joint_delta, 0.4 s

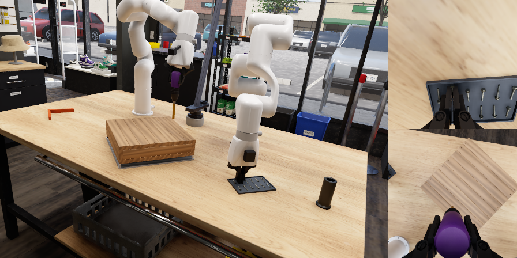R joints 119 -13 -51 116 -32 64 -109, 333 79 310, 37 7 -93, 17 -99 0, 36. L joints -17 10 -1 144 -1 25 27, 441 454 28, 1 1 -100, -70 72 0, 2. Camera 1324 738 522, -82 -46 -34, -51 85 9

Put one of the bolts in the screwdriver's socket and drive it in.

R503503498493504502496465 L500496500500500504499498
